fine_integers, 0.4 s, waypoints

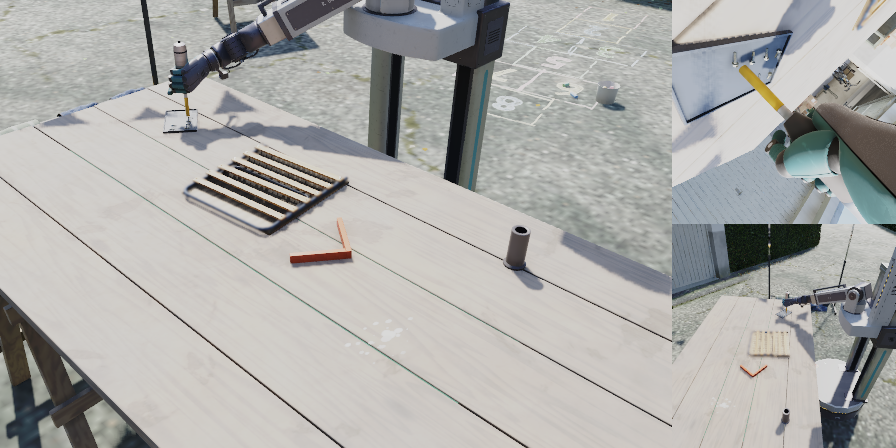R 592 -386 115, 64 -76 -13, 69 65 -32, 0, tips 36 65 102, 19 31 74, 6 28 74, -8 26 69, -21 27 69. Base. Camera 1573 1208 853, -61 -56 -56, -68 73 1
59234,-38636,11454,4742,17226,-8788,0,3625,6533,10163,1912,3136,7355,557,2848,7398,-831,2568,6932,-2070,2702,6936,0,0,0

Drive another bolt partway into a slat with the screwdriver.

59334,-39088,10987,4676,17317,-8712,0,3445,6876,9956,2012,3137,6358,557,2819,7295,-817,2867,5231,-1744,2715,5134,0,0,0
